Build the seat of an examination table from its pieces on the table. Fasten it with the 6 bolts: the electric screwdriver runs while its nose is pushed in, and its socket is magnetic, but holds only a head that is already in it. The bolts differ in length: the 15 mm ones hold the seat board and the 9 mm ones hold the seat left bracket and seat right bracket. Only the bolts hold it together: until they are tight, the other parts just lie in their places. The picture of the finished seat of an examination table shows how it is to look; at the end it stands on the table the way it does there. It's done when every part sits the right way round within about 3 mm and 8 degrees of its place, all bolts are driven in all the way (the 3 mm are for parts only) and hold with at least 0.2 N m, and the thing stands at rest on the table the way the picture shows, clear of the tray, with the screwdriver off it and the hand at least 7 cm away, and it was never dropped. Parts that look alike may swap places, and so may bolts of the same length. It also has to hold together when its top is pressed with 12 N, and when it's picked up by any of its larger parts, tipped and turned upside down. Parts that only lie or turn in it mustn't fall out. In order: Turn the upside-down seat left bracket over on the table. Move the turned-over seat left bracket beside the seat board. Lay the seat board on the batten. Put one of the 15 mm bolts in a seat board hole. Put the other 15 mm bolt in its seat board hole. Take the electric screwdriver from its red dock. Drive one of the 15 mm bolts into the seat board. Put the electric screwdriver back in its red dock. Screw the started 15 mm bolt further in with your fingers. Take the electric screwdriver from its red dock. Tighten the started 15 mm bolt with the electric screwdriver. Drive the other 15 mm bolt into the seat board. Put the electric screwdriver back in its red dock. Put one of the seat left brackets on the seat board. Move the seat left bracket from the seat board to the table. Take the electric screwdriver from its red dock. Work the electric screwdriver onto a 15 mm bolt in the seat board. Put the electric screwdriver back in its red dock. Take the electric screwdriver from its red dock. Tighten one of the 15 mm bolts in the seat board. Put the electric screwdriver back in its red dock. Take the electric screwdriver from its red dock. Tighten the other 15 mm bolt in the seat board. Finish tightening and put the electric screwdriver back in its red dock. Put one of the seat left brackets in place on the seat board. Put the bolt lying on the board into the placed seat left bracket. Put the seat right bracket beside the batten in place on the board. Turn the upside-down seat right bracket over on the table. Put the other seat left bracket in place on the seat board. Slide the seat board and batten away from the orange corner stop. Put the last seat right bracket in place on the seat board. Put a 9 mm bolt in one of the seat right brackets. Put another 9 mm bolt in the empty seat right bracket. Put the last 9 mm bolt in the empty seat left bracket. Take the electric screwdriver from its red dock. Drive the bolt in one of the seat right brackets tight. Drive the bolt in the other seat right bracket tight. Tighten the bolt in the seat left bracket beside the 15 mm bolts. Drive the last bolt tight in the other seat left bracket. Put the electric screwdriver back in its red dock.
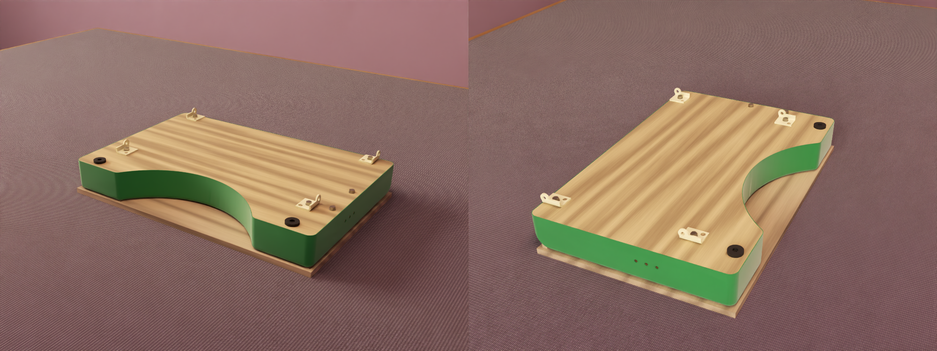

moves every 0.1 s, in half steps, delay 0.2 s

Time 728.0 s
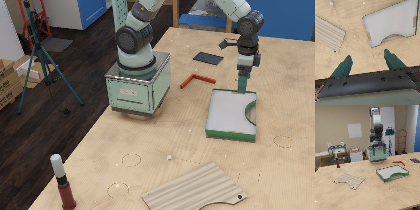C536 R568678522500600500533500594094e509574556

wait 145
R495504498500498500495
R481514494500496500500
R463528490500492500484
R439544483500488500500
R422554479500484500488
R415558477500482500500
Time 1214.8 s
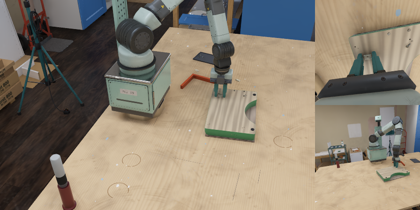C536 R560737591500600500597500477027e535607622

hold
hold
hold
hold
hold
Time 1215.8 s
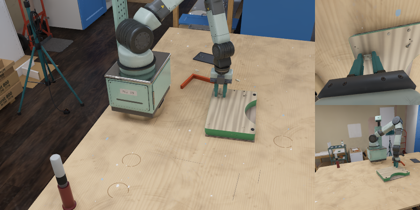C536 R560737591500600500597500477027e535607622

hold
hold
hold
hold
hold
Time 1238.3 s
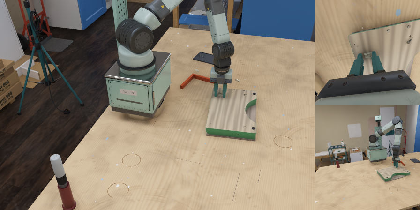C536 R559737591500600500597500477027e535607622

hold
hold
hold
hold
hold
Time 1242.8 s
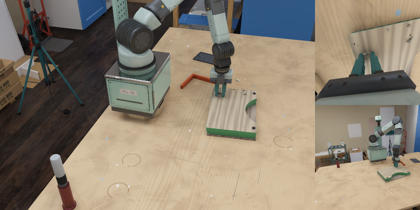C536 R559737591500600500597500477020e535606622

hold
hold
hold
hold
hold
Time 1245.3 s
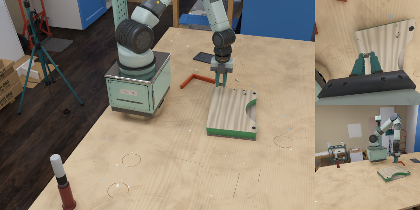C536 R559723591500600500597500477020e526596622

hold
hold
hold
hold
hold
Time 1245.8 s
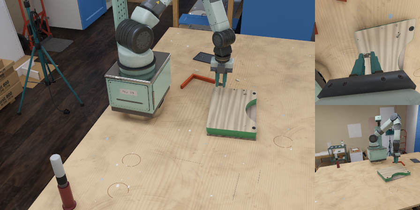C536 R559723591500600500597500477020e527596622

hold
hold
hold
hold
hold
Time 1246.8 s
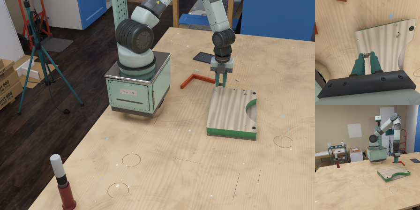C536 R559723591500600500597500477020e527596622

hold
hold
hold
hold
hold
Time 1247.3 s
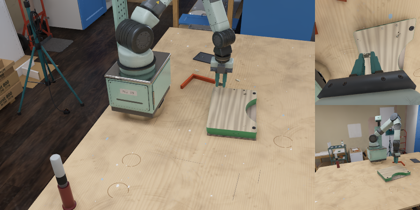C536 R559723591500600500597500477020e527596622

hold
hold
hold
hold
hold
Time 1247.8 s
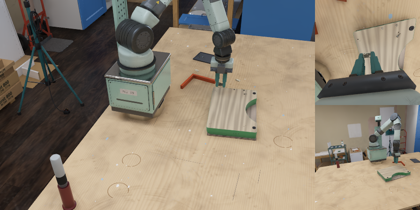C536 R559723591500600500597500477020e527596622

hold
hold
hold
hold
hold
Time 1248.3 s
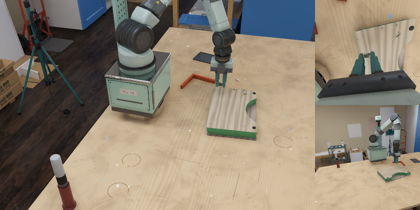C536 R559723591500600500597500477020e527596622

hold
hold
hold
hold
hold
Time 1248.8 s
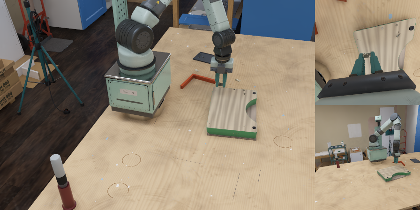C536 R559723591500600500597500477020e527596622

hold
hold
hold
hold
hold
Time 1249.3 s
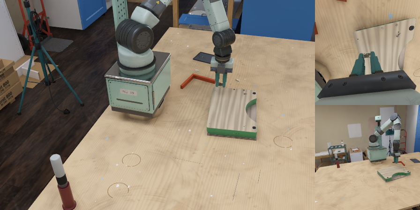C536 R559723591500600500597500477020e527596622

hold
hold
hold
hold
hold
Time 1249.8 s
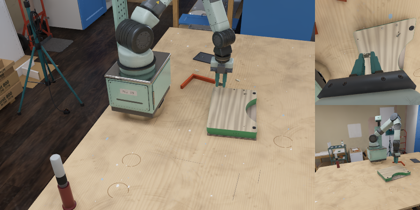C536 R559723591500600500597500477020e527596622

hold
hold
hold
hold
hold
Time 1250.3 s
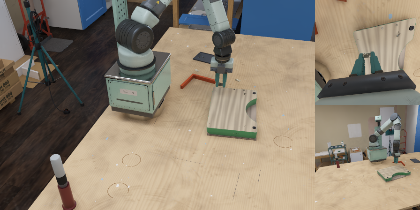C536 R559723591500600500597500477020e527596622

hold
hold
hold
hold
hold
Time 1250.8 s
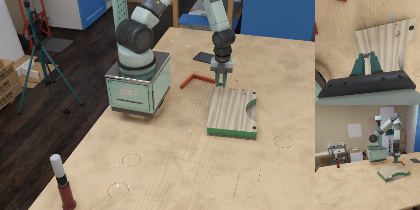C536 R559723591500600500597500477020e527596622

hold
hold
hold
hold
hold
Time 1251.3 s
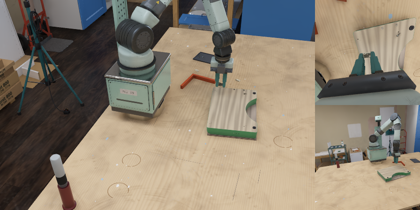C536 R559723591500600500597500477020e527596622

hold
hold
hold
hold
hold
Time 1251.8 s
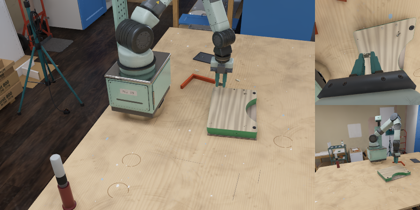C536 R559723591500600500597500477020e527596622

hold
hold
hold
hold
hold
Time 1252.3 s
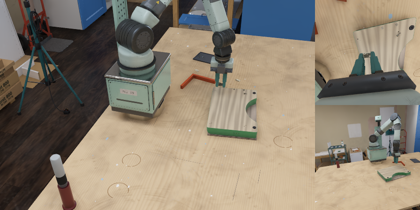C536 R559723591500600500597500477020e527596622

hold
hold
hold
hold
hold
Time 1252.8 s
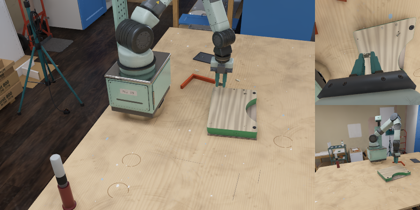C536 R559723591500600500597500477020e527596622

hold
hold
hold
hold
hold
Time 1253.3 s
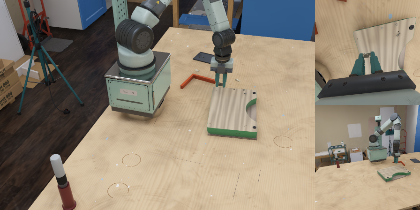C536 R559723591500600500597500477020e527596622

hold
hold
hold
hold
R511504502
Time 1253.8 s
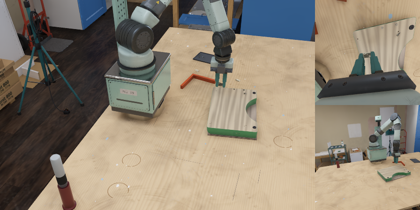C536 R559723591500600500597500477020e527596622

R525510506
R539516509
R548518511
R555520512e521540516
R553520513
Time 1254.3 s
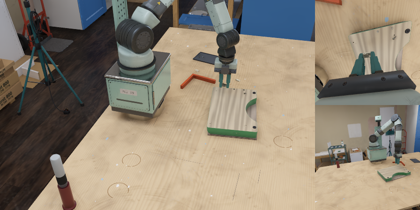C536 R566726593500600500597500477020e530602624

R554522515
R554522515
R546518511
R533512510
R518508504
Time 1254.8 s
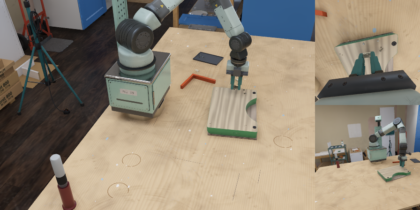C536 R580731596500600500597500477020e535612627

hold
hold
hold
hold
hold
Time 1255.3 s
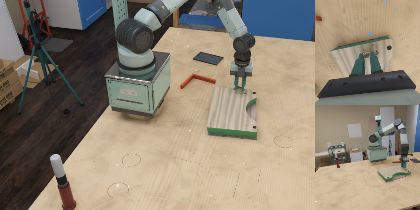C536 R582732597500600500597500477020e536613627

hold
hold
hold
hold
hold
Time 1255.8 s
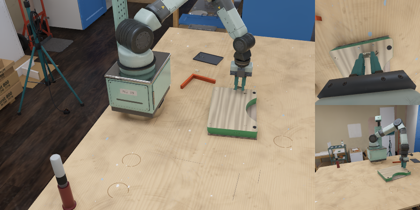C536 R582732597500600500597500477020e536613627

hold
hold
hold
hold
hold
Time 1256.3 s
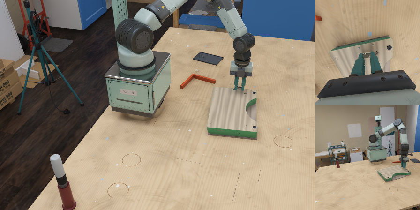C536 R582732597500600500597500477020e536613627

hold
hold
hold
hold
hold
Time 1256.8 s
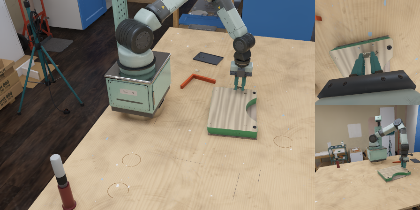C536 R582732597500600500597500477020e536613627

hold
hold
hold
hold
hold
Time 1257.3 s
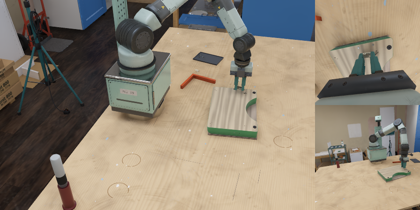C536 R582732597500600500597500477020e536613627

hold
hold
hold
hold
hold
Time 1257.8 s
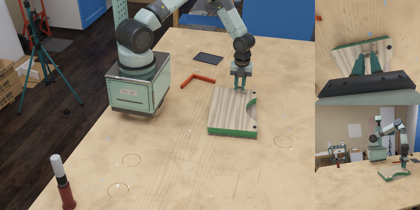C536 R582732597500600500597500477020e536613627

hold
hold
hold
hold
hold
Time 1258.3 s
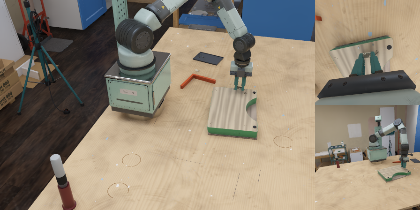C536 R582732597500600500597500477020e536613627

hold
hold
hold
hold
hold
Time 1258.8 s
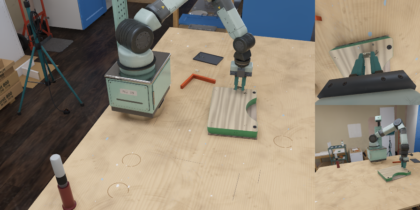C536 R582732597500600500597500477020e536613627

hold
hold
hold
hold
hold
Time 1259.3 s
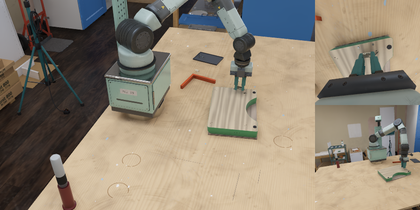C536 R582732597500600500597500477020e536613627

hold
hold
hold
hold
hold
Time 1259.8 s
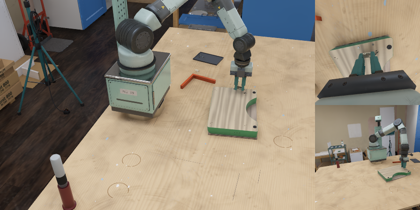C536 R582732597500600500597500477020e536613627

hold
hold
hold
hold
hold
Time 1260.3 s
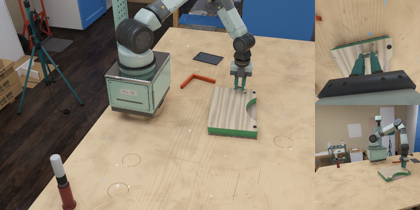C536 R582732597500600500597500477020e536613627

hold
hold
hold
hold
hold
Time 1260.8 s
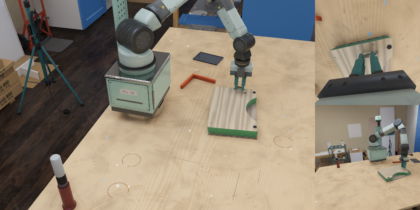C536 R582732597500600500597500477020e536613627

hold
hold
hold
hold
hold
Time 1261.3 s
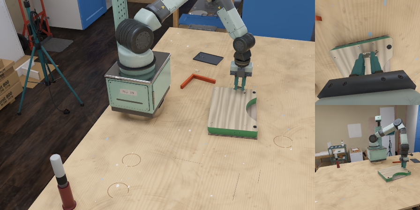C536 R582732597500600500597500477020e536613627

hold
hold
hold
hold
hold
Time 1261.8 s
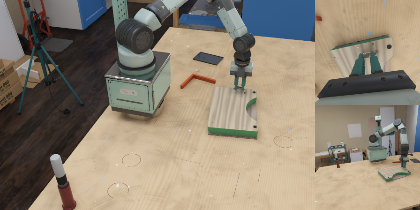C536 R582732597500600500597500477020e536613627

hold
hold
hold
hold
hold
